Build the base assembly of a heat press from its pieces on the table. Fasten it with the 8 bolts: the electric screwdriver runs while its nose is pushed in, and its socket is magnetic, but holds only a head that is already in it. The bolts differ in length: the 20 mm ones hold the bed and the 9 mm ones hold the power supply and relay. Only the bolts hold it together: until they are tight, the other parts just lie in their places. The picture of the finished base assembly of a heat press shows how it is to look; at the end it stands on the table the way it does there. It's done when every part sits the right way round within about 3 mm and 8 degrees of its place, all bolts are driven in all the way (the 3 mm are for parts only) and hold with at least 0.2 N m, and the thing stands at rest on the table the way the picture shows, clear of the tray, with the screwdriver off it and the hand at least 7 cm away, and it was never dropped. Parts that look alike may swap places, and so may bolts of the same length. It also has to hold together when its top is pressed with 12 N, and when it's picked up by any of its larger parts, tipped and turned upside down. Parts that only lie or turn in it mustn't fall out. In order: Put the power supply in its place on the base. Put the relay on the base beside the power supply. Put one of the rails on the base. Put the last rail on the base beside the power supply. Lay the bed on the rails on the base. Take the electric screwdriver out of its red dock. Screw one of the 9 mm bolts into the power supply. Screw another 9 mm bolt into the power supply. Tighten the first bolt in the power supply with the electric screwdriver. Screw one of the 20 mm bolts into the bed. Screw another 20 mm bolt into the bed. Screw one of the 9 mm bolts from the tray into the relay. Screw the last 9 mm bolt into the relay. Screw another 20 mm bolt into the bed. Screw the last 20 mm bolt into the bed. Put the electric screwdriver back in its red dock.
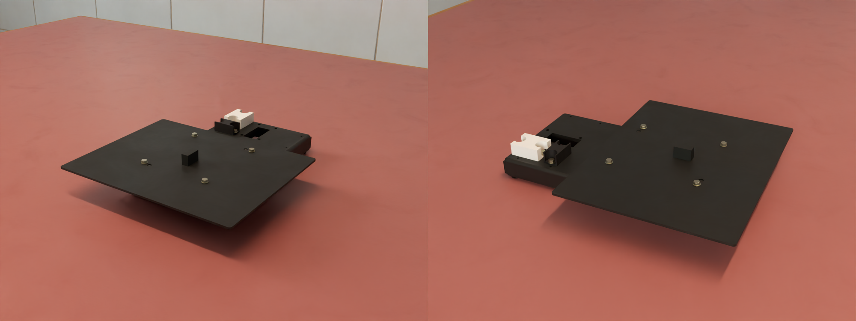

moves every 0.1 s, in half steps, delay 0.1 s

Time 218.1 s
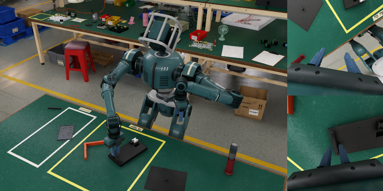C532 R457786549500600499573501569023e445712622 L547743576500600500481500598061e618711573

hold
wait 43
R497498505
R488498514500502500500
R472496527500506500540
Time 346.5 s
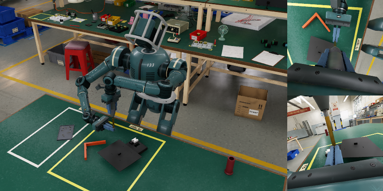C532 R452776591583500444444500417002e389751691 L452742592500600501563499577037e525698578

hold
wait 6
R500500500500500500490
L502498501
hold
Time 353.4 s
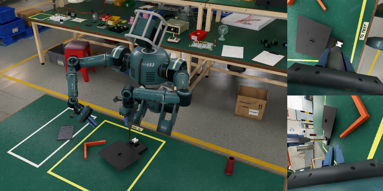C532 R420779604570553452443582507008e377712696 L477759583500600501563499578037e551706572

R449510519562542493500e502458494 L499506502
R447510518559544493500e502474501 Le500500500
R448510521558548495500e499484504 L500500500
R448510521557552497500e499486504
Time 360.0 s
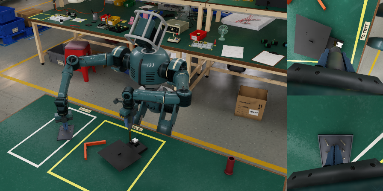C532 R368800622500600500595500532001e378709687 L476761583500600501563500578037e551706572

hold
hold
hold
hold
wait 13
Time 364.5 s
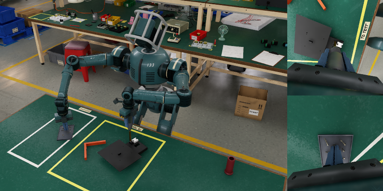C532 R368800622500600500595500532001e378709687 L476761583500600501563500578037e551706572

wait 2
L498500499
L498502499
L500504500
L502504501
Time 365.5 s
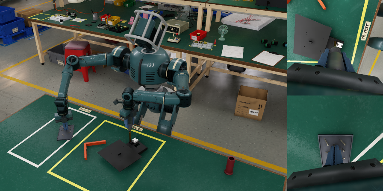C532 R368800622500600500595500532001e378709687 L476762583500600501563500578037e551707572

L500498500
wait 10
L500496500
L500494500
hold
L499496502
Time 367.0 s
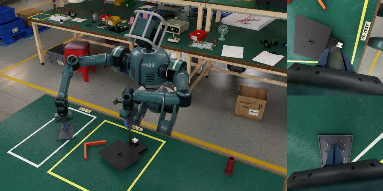C532 R368800622500600500595500532001e378709687 L476762583500600501563500578037e551707572

L499498502
L500500500
L500502500
L500504500
L500504500
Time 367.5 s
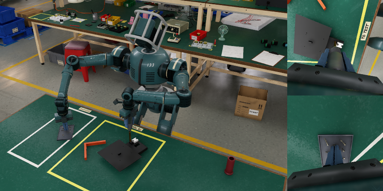C532 R368800622500600500595500532001e378709687 L476762583500600501563500578037e551707572

L500504500
L500502500
L500502500
L499502502
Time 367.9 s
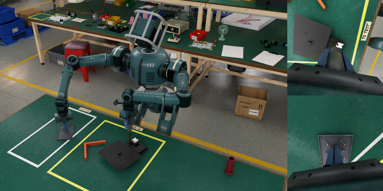C532 R368800622500600500595500532001e378709687 L476763583500600501563500578037e551708572

L499504502
L500498500
hold
hold
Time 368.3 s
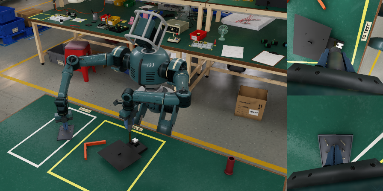C532 R368800622500600500595500532001e378709687 L476763583500600501563499578037e551708572

hold
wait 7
L499500502
L500504500
L500508500
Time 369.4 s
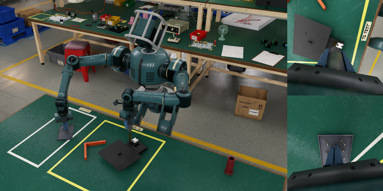C532 R368800622500600500595500532001e378709687 L476763583500600501563500578037e551708572

L500512500
L500512500
hold
hold
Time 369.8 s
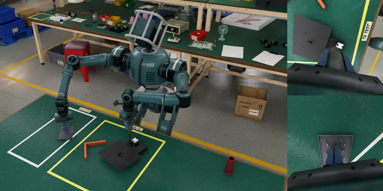C532 R368800622500600500595500532001e378709687 L476764583500600500563500578037e550708572

hold
hold
hold
hold
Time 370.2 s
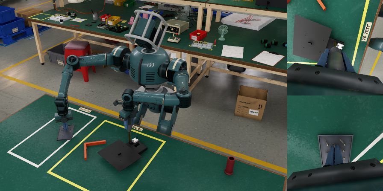C532 R368800622500600500595500532001e378709687 L476764583499600501563500578037e551708572

hold
hold
L501508498
L501506498
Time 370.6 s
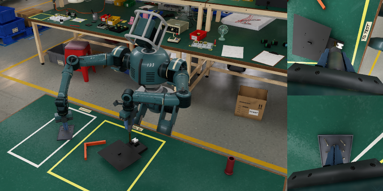C532 R368800622500600500595500532001e378709687 L476764583500600501563499578037e550708572

L501500498
L500498500
L500498500
L500498500
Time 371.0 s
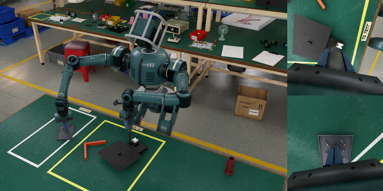C532 R368800622500600500595500532001e378709687 L476764583500600501563499578037e551708572

hold
hold
hold
hold
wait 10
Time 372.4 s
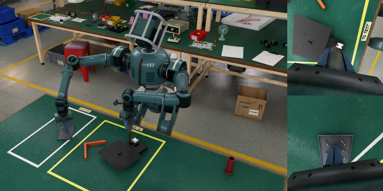C532 R368800622500600500595500532001e378709687 L476764583500600501563499578037e551708572

hold
hold
hold
hold
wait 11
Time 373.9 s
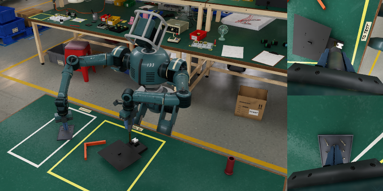C532 R368800622500600500595500532001e378709687 L476764583500600501563499578037e551708572

hold
hold
hold
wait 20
R500498500 L500496500
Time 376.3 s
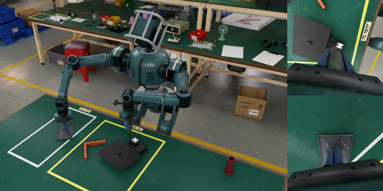C532 R368800622500600500595500532001e378709687 L476764583500600501563499578037e551708572

R500492500 L500490500
R503482499498496499500 L497480501
R509472497498488496500 L488464504
R519468493493478493500 L477454509
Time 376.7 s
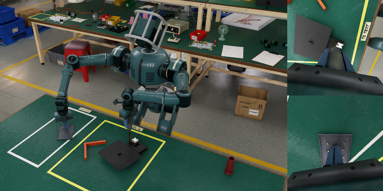C532 R369797622501600499593499536001e378708688 L475760583500600501563500578037e550706572

R530470486489462488500 L466444511
R540472483484450485500 L456438516
R548474481479440484500 L447438518
R553480482477436485500 L445440519
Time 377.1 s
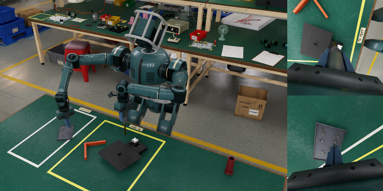C532 R377791619513599491576497565001e377707693 L466748586500600501563499578037e540701574

R554484480473434487500 L446448520
R555484478468434486500 L450460518
R555484478466436490500 L460474514
R555486478463436490500 L469486511
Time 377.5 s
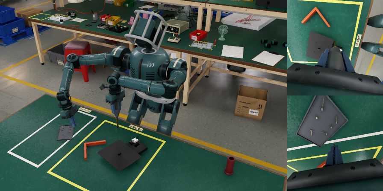C532 R388787614529594479537509592001e377710696 L456740590500600501563499578037e529696577

R555486478461438494500 L481496507
R554486480458440494500 L492502502
R554486480456440498500 L499504502
R554488480453442498500e501516506
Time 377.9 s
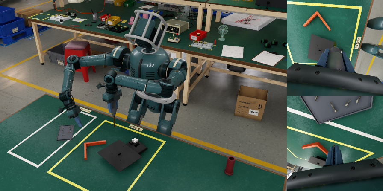C532 R400785610544584469495536593001e377715698 L453740590500600501563500578037e527696578

R554488480450444500500
R552486479448448502500
R552488479447450504500
R552488479445452504500
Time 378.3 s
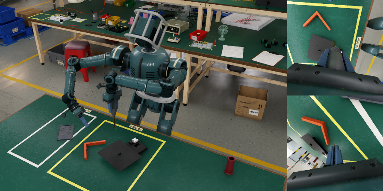C532 R411782606557572460463566566001e377719699 L453740590500600501563500578037e527696578

R553490482442454505500
R553490482440456508500 L500498500
R554490480439460510500
R554488480437464509500
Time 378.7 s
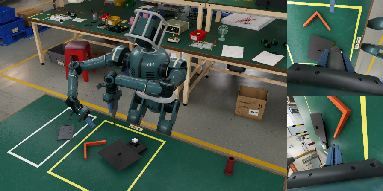C532 R422780602568556453445582518001e379727699 L453740590500600501563500578037e527696578

R551490481436466511500
R551492481433468511500
R549492480432472513500
R550492482431476514500
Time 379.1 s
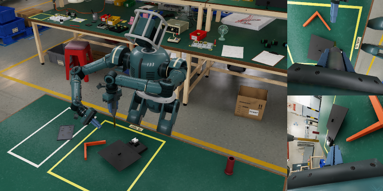C532 R433778598577537447441574466001e382738699 L453740590500600501563500578037e527696578

R550492482431480514500
R551494483431482514500e529560493
R550498482430484516500
R547498483430488516500
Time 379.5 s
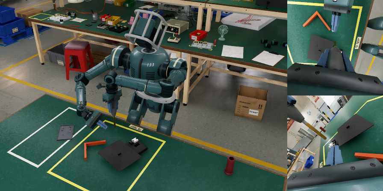C532 R444777594581518444442540429001e388751697 L454740590500600501563499578037e527696578

R543498485436492513500
R537498488446496513500
R525498490461498508500
R516498494475500505500
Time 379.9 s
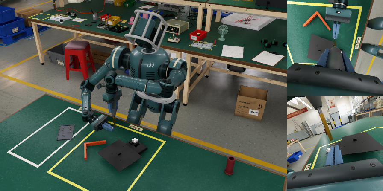C532 R451776591583502444444505418001e397762696 L453740590500600501563500578037e527696578

R508500498489500502500
hold
hold
R500500500
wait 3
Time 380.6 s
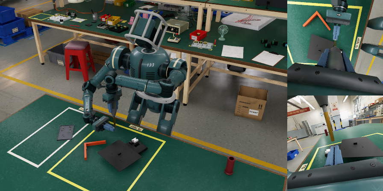C532 R452776591583500444444500417001e398763696 L453740590500600501563500578037e527696578

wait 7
R500500500500500500509
hold
R500500500500500500509
R500500500500500500509
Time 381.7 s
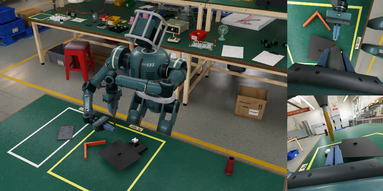C532 R452776591583500444444500417002e398763696 L453740590500600501563500578037e527696578

R500500500500500500509
hold
R502500501500500500509
hold
L499500502
L496506509
L494510513
L496510509
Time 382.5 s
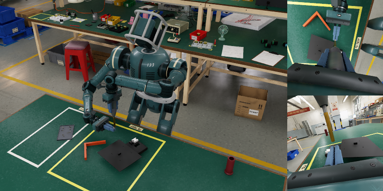C532 R453776591583500444444500417002e398763696 L453741592500600501563500578037e526697578

L499508502
L500506500
R500496500498500499509 L500508500
R500496500498500499509 L500510500
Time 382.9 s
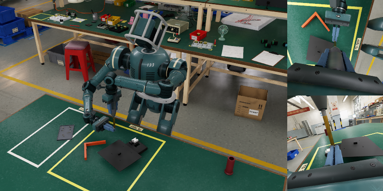C532 R452777591583500444444500417002e398763696 L453743592500600501563500578037e526697578

L502510501
hold
L500502500
L500494500
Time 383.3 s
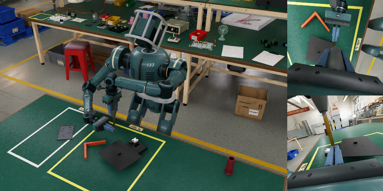C532 R452777591583501444444500417002e398763696 L453744592500600501563500578037e526698578

L500490500
L498492499
L495494497
L495496497
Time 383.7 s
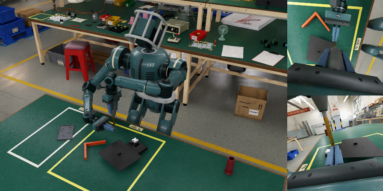C532 R452776591583500444444500417002e398763696 L452742592500600501563499578037e526697578

R500502500
hold
hold
hold
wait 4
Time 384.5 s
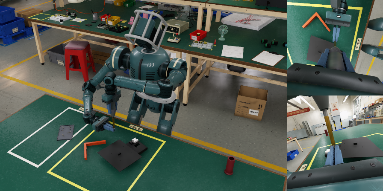C532 R452776591583500444444500417002e398764696 L452742591500600501563500578037e525697578

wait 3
R500500500500500500490 L500498500
hold
L499500497
L498504499
L500508500
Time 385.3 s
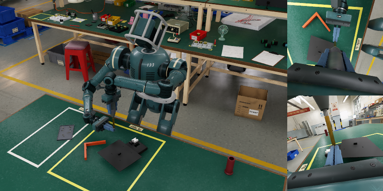C532 R452776591583500444444500417001e398764696 L452743591500600501563500578037e525697578

L500510500
R500496500 L500514500
L500514500
L502514501
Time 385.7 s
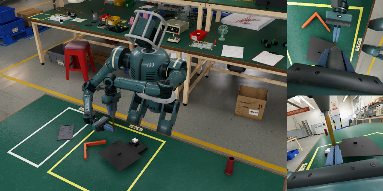C532 R452777591582501443443500418001e398763696 L452744591500600501563500578037e525698578

hold
L503508499
L501502498
L500498500
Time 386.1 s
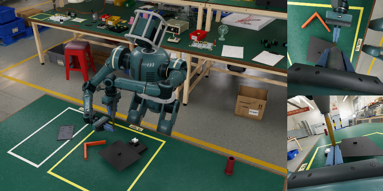C532 R452777591582501443443500418001e398763696 L452745591499600501563499578037e526698578

L502496501
L502496501
hold
hold
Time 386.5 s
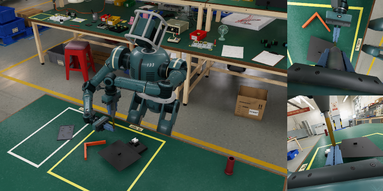C532 R452776591583500444444500417001e398763696 L452743591500600501563500578037e525698578

hold
hold
hold
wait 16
R500498500500500500514
